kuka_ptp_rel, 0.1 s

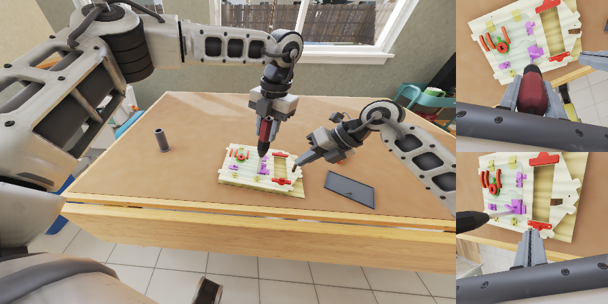R joints 60 30 -50 88 -99 87 27, 502 -72 124, 4 51 -86, 37 -81 -46, 2. L joints 109 15 -105 75 -70 85 32, 501 47 200, 1 0 -100, -42 -91 0, 34. Torso joints 339. Base. Head 20 42. Camera 118 28 459, 70 25 -67, 34 -94 0

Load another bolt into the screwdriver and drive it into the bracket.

R: PTP_REL {A1 -1.46, A2 -0.13, A3 -0.22, A4 0.70, A5 0.38, A6 -2.26, A7 -8.86}
R: GRIP(0.0)
L: GRIP(0.4)
